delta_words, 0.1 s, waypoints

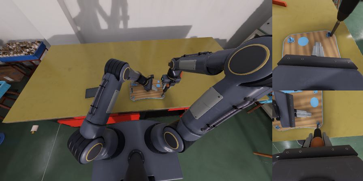R 225 567 366, -1 100 -2, 100 1 9, 34. L 177 693 425, 76 63 -13, -17 0 -99, 0. Base. Camera 718, 0 86 51, 100 0 0

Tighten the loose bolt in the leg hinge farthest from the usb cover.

R left 1 up 6 tipaway 0 close 10 L left 1 down 6 near 1 tipaway 0 open 4 B500501500
